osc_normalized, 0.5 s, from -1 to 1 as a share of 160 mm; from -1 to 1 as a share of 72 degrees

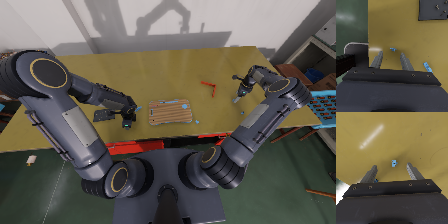R 513 -559 61, 0 0 -100, 84 -55 0, 85. L 359 222 57, -1 29 -96, 100 -1 -1, 49. Base. Camera 40 -7 717, 51 -4 -86, -9 -100 0

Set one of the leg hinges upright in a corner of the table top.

[0.001, -0.001, -0.004, 0.000, 0.000, 0.000, -0.55, 0.035, -0.025, -0.159, 0.288, -0.019, -0.062, 0.73, 0.000, 0.000, 0.000]
